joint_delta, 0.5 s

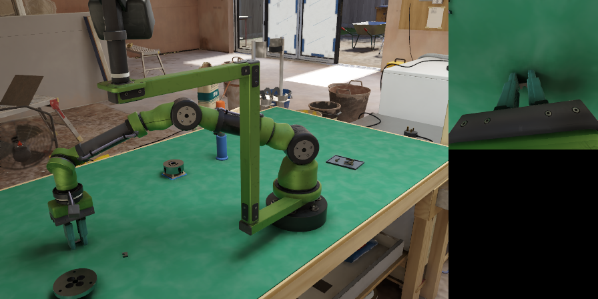R joints -56 65 8 47 -31 80 45, 303 507 12, 0 0 -100, 9 100 0, 20. Camera -605 806 596, 69 -62 -37, -67 -74 -3

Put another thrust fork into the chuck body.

R510471502527498504479480
